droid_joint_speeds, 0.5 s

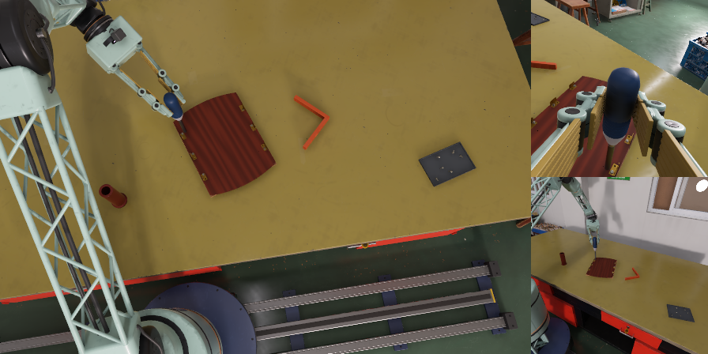R joints -5 49 89 -31 97 -24, 668 -119 207, -67 -58 -47, -66 75 1, 36. Torso joints 25. Base. Camera 107 -308 1235, 30 -3 -95, -14 -99 -1

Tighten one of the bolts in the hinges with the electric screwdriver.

[-0.02, 0.01, 0.01, 0.02, -0.01, 0.02, 0.85, 0.000, 0.000, 0.000, 0.000]
